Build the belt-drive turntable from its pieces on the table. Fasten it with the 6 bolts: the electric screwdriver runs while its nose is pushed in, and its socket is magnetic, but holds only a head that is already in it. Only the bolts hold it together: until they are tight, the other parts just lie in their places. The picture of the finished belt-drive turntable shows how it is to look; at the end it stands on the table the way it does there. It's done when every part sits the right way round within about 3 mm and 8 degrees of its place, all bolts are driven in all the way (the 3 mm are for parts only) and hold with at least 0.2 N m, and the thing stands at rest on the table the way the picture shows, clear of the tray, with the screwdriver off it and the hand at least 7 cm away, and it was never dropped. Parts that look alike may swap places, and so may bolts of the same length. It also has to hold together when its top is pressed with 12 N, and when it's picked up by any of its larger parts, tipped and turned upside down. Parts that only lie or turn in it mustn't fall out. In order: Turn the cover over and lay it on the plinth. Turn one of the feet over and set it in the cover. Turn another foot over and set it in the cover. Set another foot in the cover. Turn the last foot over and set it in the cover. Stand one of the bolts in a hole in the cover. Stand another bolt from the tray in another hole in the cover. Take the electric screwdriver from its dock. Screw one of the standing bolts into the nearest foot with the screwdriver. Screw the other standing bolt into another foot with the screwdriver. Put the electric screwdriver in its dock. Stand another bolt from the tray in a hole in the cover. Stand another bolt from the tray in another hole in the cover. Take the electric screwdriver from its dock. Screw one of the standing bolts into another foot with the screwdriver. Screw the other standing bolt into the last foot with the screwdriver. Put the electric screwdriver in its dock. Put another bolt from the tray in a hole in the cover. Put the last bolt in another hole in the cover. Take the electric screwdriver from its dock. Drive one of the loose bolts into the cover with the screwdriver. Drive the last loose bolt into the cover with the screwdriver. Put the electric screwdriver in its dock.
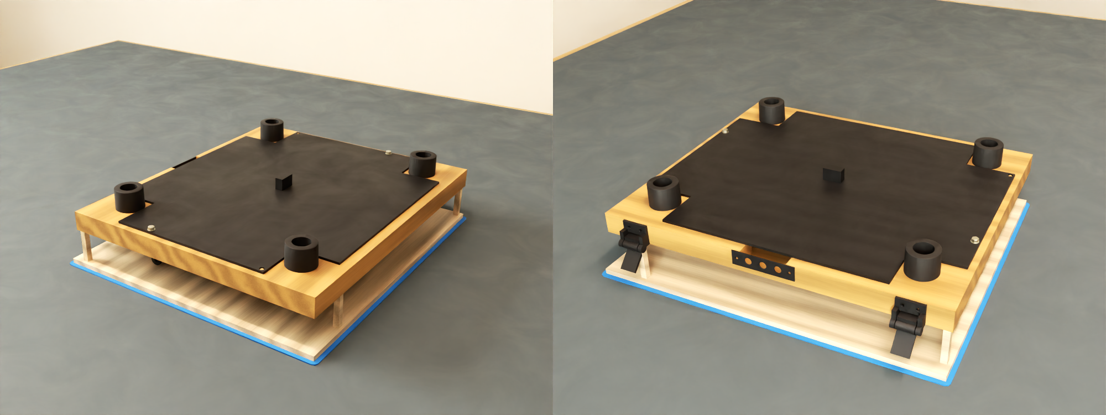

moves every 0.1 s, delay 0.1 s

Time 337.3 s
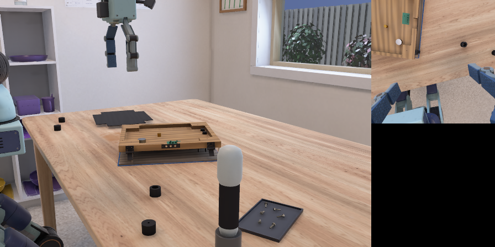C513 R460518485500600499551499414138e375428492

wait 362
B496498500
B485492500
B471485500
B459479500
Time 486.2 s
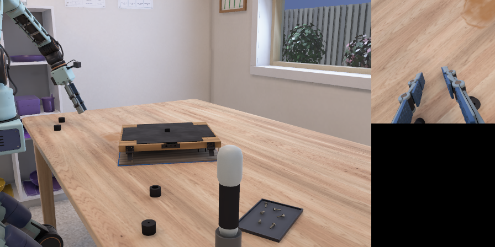C513 R385571631542591500505497400042e339458561

R458505521501502486500
R462505520502502487500
R468504519502501488500
R473503515501501490500
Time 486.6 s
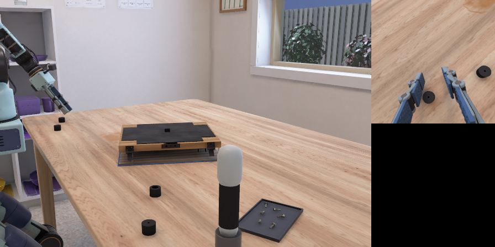C513 R366574641560580499502498400042e322474564

R478503511501501492500
R485505508501500495500
R492507504501500497500
R497506502
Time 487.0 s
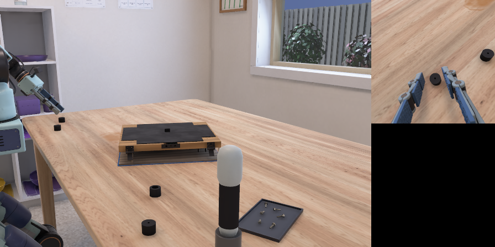C513 R356575646569572500500499400042e315487567

R498502501
hold
hold
hold
hold
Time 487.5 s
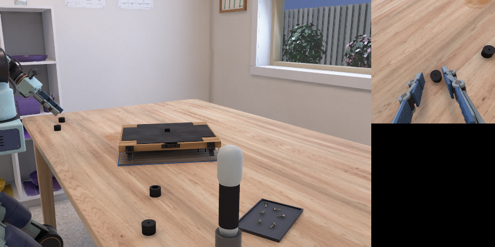C513 R355577647570571500500500400042e314489567

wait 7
R502504499
R504510498499499500500
R505514498
R505513500
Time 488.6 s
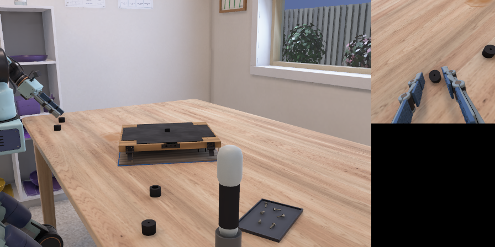C513 R356580646570571500501499400042e314490567

R504511501
R502509501
R501506500
hold
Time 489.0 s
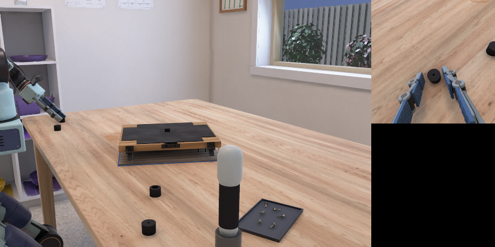C513 R357584646570571500501499400042e315493569

hold
R500499500500500500460
R500500500500500500460
R500500500500500500461
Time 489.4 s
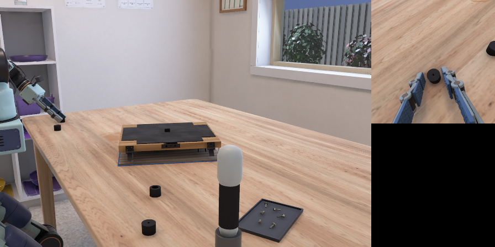C513 R358584646570571500501499400032e315493569

hold
hold
hold
hold
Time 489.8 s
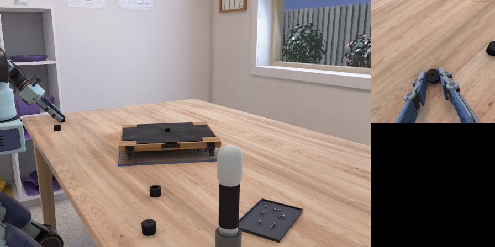C513 R358584646570571500501499400026e315493569

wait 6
R500499500500500501500
R500498500500500504500
R501496500500500508500
R502495499500500511500
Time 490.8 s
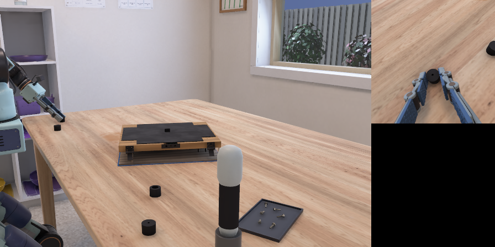C513 R358584646567574500501499400026e315491569

R501496499500500514500
R502496499500500516500
R503497500499500518500
R503497500499500519500
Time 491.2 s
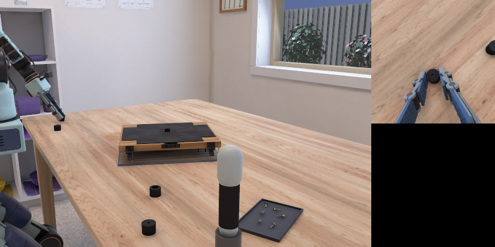C513 R359582646550587500502499400026e323480568

R503498500500501519500
R502498500500501518500
R502499500500500518500
R503500500500500519500
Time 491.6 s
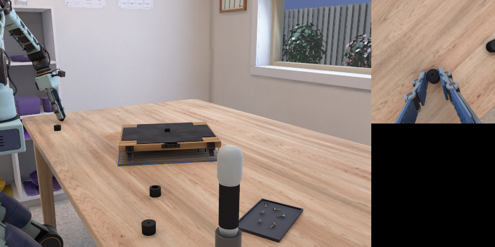C513 R360581646524597499501499400026e338470569

R503499500500500519500
R503499500500500519500
R503500500500500519500
R504501500500500519500
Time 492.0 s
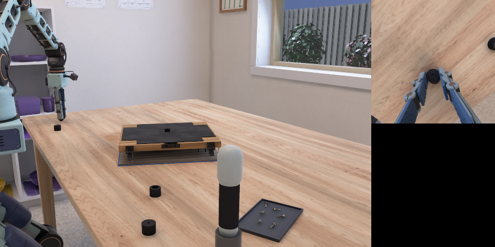C513 R361581646496600500502500400026e354466570

R503501499499500518500
R503501499499500518500
R503502500500500519500
R503503500500500519500
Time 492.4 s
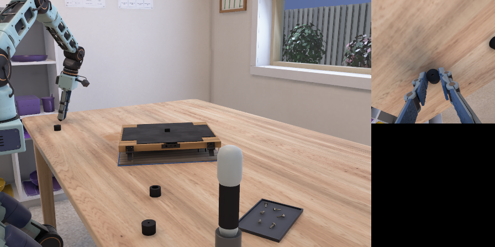C513 R363581646469595499502499400026e370467572

R503504500500500519500
R503504500500500518500
R503504500500500516500
R501504500500500514500
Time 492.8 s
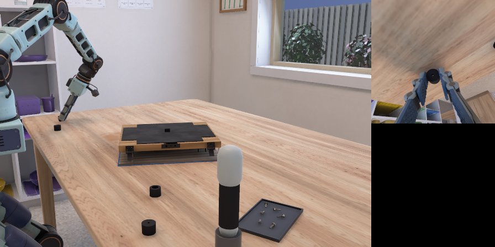C513 R364583646445583499502500400026e386475574

R501503500500500512500
R501503500500500509500
R501502500500500507500
R500502500500501505514
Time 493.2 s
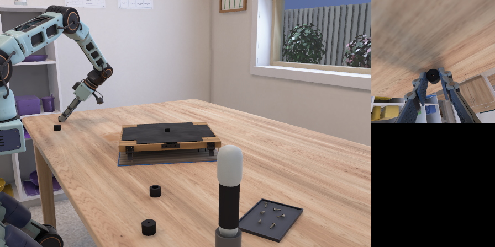C513 R364584646432573499502500400026e394483575

R500501500500501503506
R500500500
hold
hold
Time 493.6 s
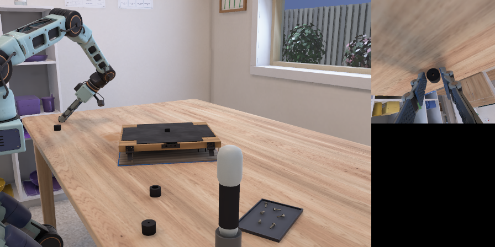C513 R365585646429571499501500400032e397486575

hold
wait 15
R499500500500500499503
R499500500500500496500
R498499500500500493500
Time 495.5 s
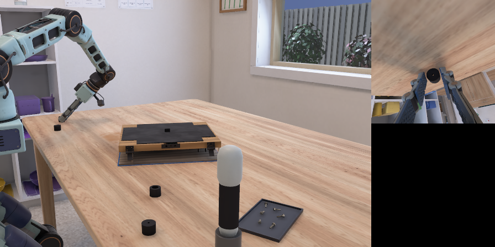C513 R364585646430571499501500400032e396485575

R498499500500500490500
R499499501500500487500
R498498500500500485500
R497498499500500483500
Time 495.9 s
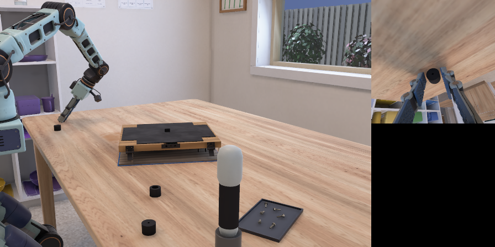C513 R364584646441580499501500400035e390479574

R497499499500500482500
R497499500500499481500
R497499500500499481500
R496499500500500482500
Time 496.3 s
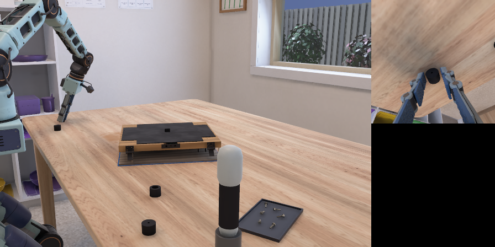C513 R362584646464593499502500400035e376470573

R496499500500500482500
R497499499500500481500
R497499499500500481500
R497500500500500481500
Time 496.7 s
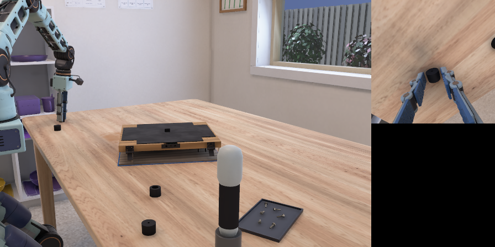C513 R361583646490599499502500400035e360466571

R496501500500500481500
R496501500500500481500
R496501500500500481500
R496501500500500481500
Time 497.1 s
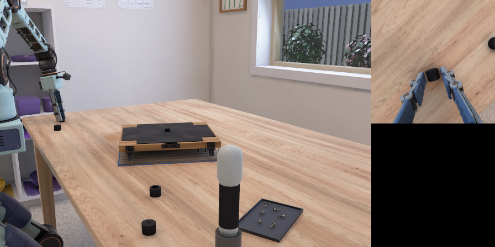C513 R359583646518598500501499400035e343469570

R496501500500500482500
R497502500500500482500
R497501500500500482500
R496501500500500483500
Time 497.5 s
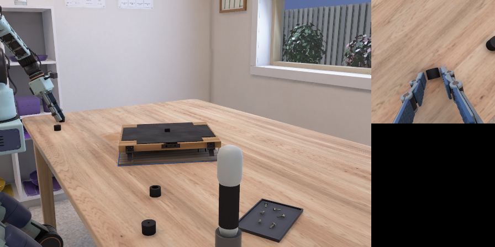C513 R358583646544590500501499400035e327477569

R497501500500500485500
R498502501500500488500
R499501501500500490500
R499502500500500492500
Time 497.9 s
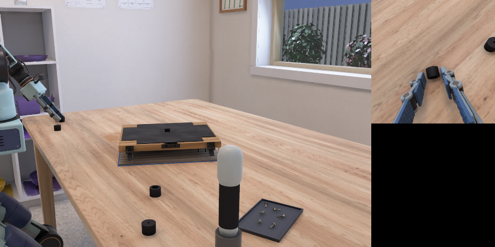C513 R356584646563578500501499400035e318488569

R499501500500500494500
R499500500500499496500
hold
hold
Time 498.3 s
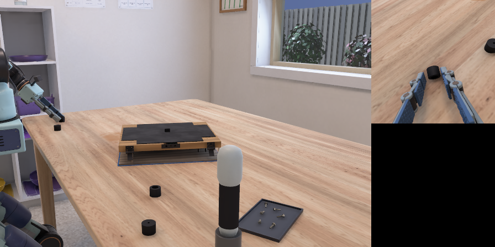C513 R356584646570572500501499400035e314493568

hold
R501500500500500500464
hold
hold
